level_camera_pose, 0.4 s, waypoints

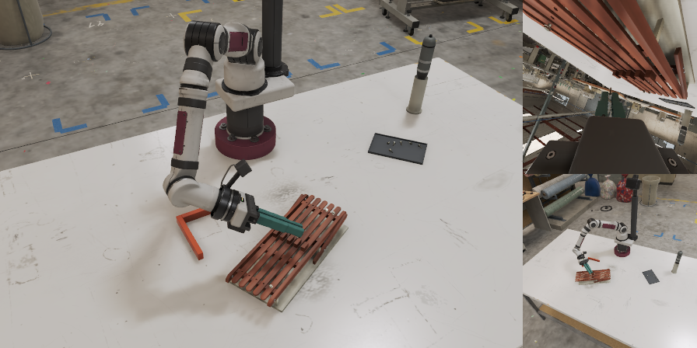R 71 723 714, 91 42 -2, -10 26 96, 6. Camera 827, 0 63 78, 100 0 0
R518681429591542498490526596006

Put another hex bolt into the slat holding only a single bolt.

R506683414590529467531512594000
